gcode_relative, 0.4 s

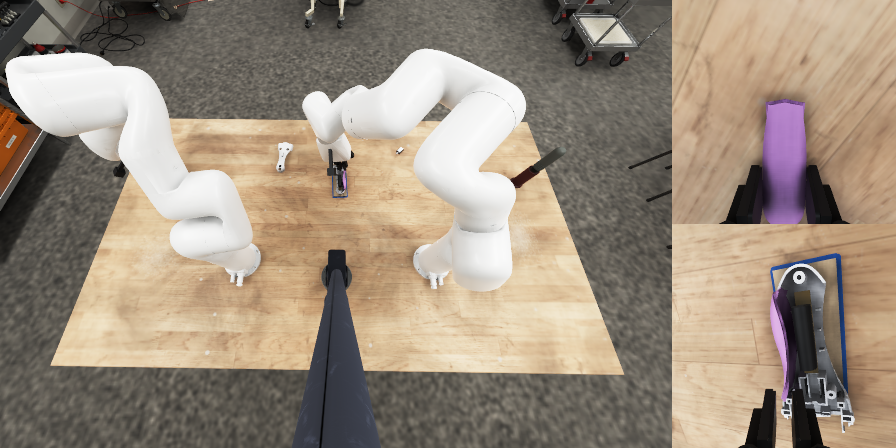R 411 -14 80, -3 -29 -96, 11 95 -29, 11. L 393 697 26, 0 0 -100, 85 53 0, 30. Camera -104 1 782, 36 0 -93, 1 -100 0

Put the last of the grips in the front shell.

T1 G91 G1 X-1.4 Y-0.1 Z22.2 A1.0 B-0.6 C-0.6 S20.0
T2 G91 G1 X0.8 Y-1.3 Z20.5 A-0.3 B0.3 C-0.8 S19.9
